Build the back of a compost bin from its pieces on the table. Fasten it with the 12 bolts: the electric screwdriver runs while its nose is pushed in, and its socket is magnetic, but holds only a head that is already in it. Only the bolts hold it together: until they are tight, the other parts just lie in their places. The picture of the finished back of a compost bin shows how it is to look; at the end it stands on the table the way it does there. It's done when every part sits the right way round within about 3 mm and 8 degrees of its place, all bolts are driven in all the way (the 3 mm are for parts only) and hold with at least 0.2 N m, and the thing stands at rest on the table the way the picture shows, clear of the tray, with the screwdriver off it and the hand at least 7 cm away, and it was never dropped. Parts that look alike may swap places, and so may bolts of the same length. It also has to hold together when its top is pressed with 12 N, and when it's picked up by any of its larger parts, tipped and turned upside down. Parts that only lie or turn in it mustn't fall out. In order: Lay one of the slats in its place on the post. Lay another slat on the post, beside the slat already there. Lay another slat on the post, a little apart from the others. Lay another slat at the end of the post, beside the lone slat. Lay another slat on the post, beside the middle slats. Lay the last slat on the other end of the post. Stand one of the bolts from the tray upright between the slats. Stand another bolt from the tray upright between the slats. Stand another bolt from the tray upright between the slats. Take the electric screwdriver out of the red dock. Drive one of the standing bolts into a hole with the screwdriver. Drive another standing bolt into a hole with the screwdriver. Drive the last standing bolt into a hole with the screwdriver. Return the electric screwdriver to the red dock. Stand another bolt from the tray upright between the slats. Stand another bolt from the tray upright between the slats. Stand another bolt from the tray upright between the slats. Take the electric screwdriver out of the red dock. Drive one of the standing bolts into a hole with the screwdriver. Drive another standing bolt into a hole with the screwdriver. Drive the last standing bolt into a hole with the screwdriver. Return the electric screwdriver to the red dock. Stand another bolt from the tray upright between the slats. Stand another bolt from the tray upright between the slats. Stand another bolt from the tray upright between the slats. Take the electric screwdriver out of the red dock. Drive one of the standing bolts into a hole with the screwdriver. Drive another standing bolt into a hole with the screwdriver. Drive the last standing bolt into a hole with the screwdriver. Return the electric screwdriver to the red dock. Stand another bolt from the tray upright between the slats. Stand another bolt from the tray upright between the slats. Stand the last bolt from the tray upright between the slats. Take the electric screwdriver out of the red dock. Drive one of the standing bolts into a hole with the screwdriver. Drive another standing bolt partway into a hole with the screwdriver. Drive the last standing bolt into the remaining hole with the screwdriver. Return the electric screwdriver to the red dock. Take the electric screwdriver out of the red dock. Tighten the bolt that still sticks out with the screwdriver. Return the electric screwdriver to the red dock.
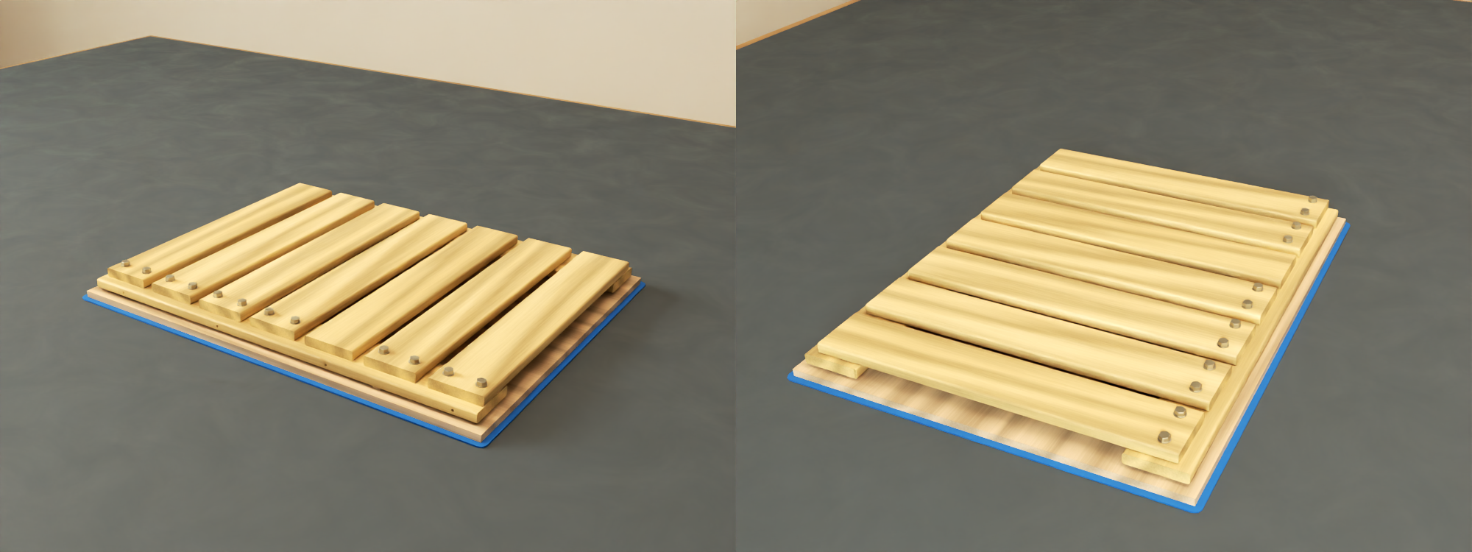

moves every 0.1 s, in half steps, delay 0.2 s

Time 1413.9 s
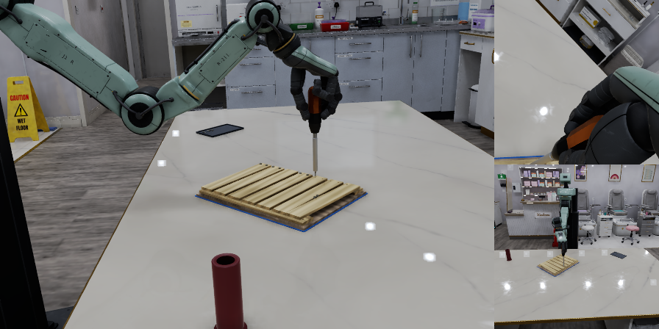C519 R534565540500600500596500527020t519536649i530573649m507576650r486552567e437558532

Rm500480490
hold
hold
hold
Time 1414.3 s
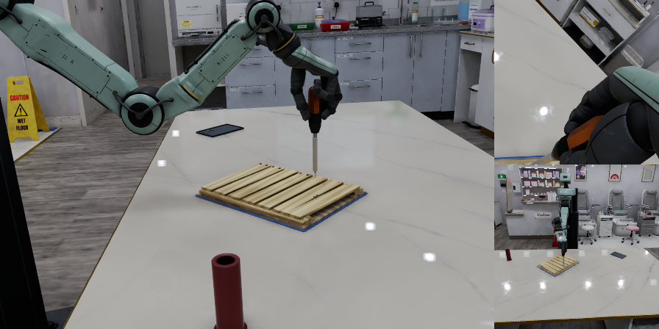C519 R534565540500600500596500527020t518536648i530573649m507576650r486552567e437558532

hold
hold
hold
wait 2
Rt505539484
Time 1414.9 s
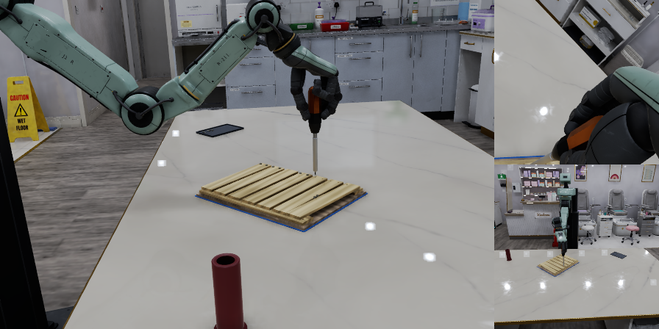C519 R534565540500600500596500527020t518536649i530573649m508576650r486552567e437558532

hold
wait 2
R499498498
hold
R499500498
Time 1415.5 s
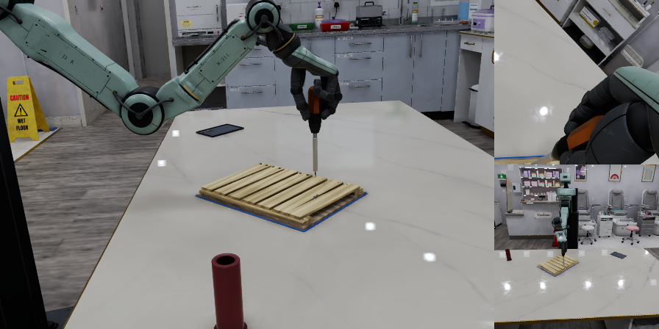C519 R534565540500600500596500527020t518536649i530573649m508576650r486552567e437558532

hold
hold
R500500500
hold
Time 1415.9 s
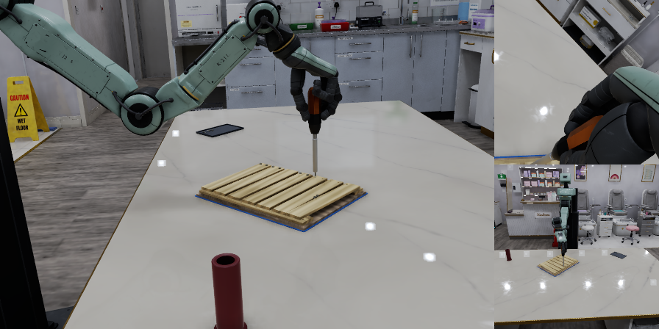C519 R534566539500600500596500527020t518536649i530573649m508576650r486552567e437558532

R500498503
R498498504
R496500501
hold
R499498496
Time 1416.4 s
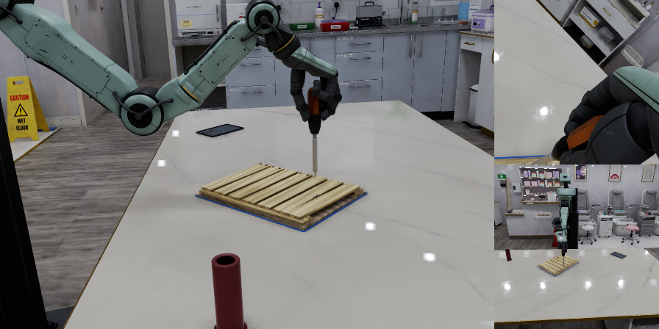C519 R534566540500600500596500528020t518536649i530573649m508576650r486552567e436559532

hold
R502498499
R503498500
hold
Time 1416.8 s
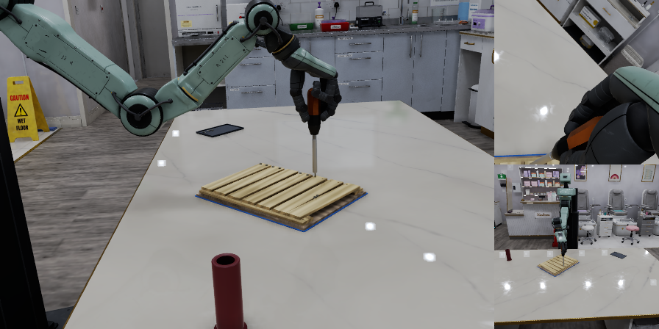C519 R534566539500600500596500527020t518536649i530573649m508576650r486552567e436559532

R501498502
R498498504
Rt506539484
R496500501
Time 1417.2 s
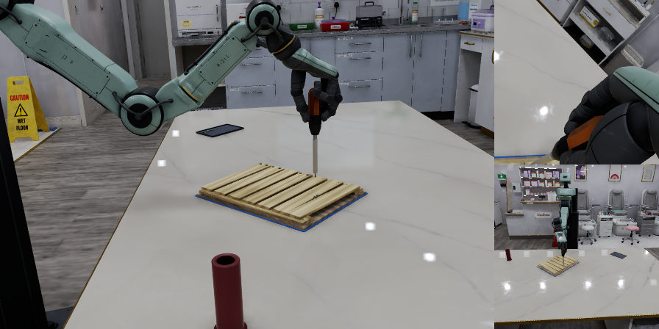C519 R534566540500600500596500528020t518536649i530573649m508576650r486552567e436559532

R496500498
R499498496
hold
R502498499t504539484
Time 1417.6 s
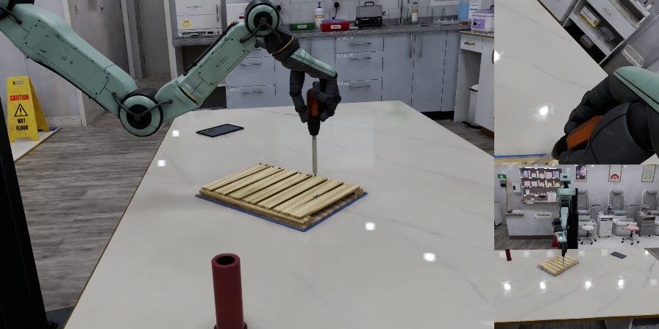C519 R533567539500600500596500527020t520536649i530573649m508576649r486552567e436559532

R503500500
hold
R501498502
R500498503
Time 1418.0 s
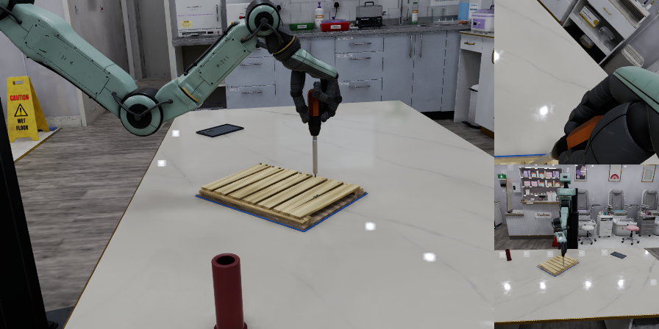C519 R534567539500600500596500528020t520536649i530573649m508576649r486552567e436559532

R497498502
hold
R499500498t503539484
hold
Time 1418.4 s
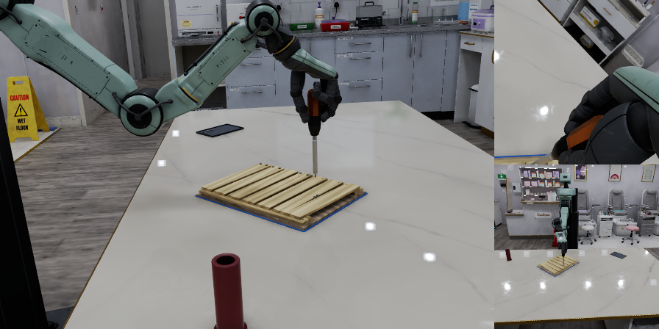C519 R534567540500600500596500527020t520536649i530573649m508576649r486552567e436559532

hold
hold
Ri498480492
hold
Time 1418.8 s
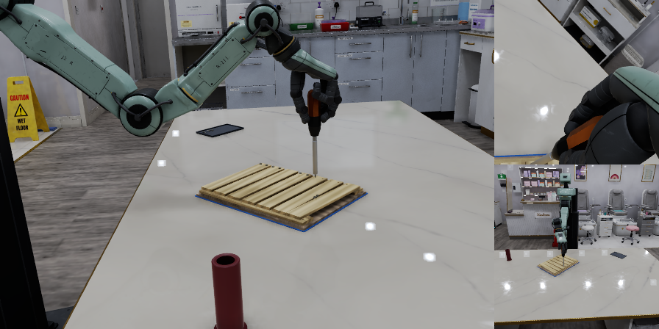C519 R534567539500600500596500527020t519536649i530573649m508576649r486552567e436559532

hold
Rm499480491
hold
Rt506539484
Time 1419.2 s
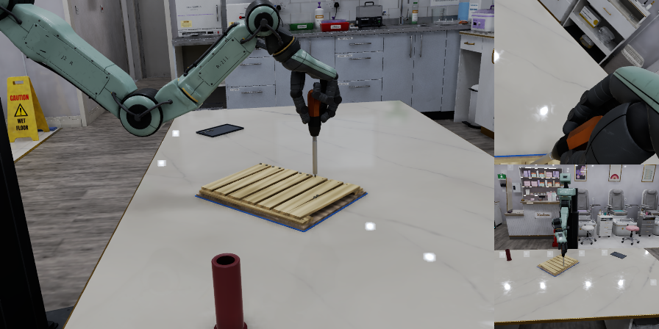C519 R534567539500600500596500527019t517536648i532572649m508576650r486552567e436559532

hold
Rt507538484m500479490
hold
hold
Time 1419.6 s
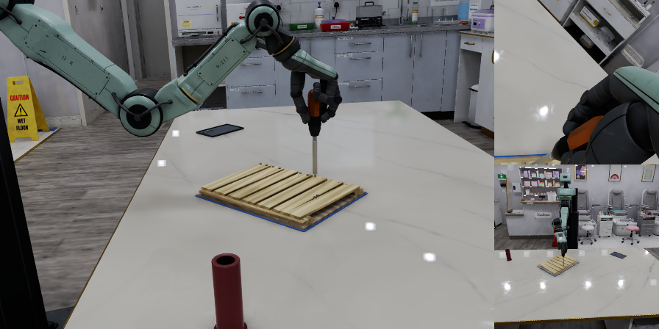C519 R534567539500600500596500527019t517536648i532572649m508576650r486552567e436559532

Rt507539484m498480491
hold
hold
hold
